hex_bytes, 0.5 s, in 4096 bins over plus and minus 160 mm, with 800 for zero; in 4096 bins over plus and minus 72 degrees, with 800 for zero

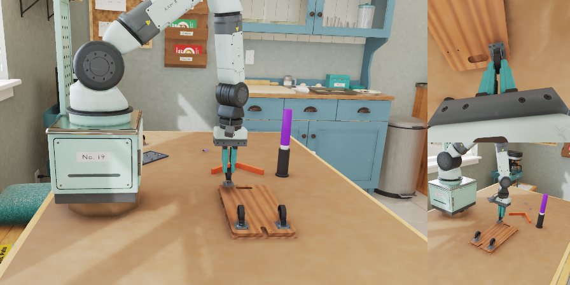R 60 374 1104, 0 100 -1, -99 0 -11, 11. Camera 453, 1 26 97, 100 -4 0

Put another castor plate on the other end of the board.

7FD805892800809800FF3
